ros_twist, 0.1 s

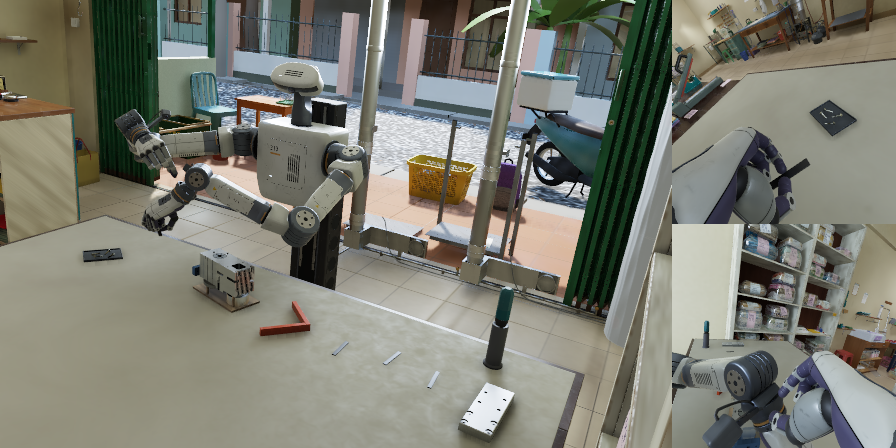R 559 -94 317, -14 61 -78, 61 67 41, 9, tips 15 29 124, 15 64 125, 6 44 74, -10 41 66, -21 39 59. L 585 -130 130, -13 -18 -98, -76 65 -2, 0, tips 17 -37 107, 19 -57 107, 6 -45 63, -10 -42 57, -22 -42 51. Base. Camera 1747 1083 778, -83 -45 -34, -50 86 9

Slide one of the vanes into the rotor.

right_twist: {linear: {x: 0.000, y: 0.000, z: 0.000}, angular: {x: 0.00, y: 0.00, z: 0.00}}
right_gripper: {position: 0.010}
right_thumb: {thumb_x: 0.000, thumb_y: 0.000, thumb_z: 0.000}
right_index: {index_x: 0.000, index_y: 0.000, index_z: 0.000}
right_middle: {middle_x: 0.000, middle_y: 0.000, middle_z: 0.000}
right_ring: {ring_x: 0.000, ring_y: 0.000, ring_z: 0.000}
right_little: {little_x: 0.000, little_y: 0.000, little_z: 0.000}
left_twist: {linear: {x: -0.017, y: 0.157, z: 0.103}, angular: {x: -0.49, y: 0.44, z: 0.00}}
left_gripper: {position: 0.000}
left_thumb: {thumb_x: 0.000, thumb_y: 0.000, thumb_z: 0.000}
left_index: {index_x: 0.000, index_y: 0.000, index_z: 0.000}
left_middle: {middle_x: 0.000, middle_y: 0.000, middle_z: 0.000}
left_ring: {ring_x: 0.000, ring_y: 0.000, ring_z: 0.000}
left_little: {little_x: 0.000, little_y: 0.000, little_z: 0.000}
cmd_vel: {linear: {x: 0.000, y: 0.000}, angular: {z: 0.00}}
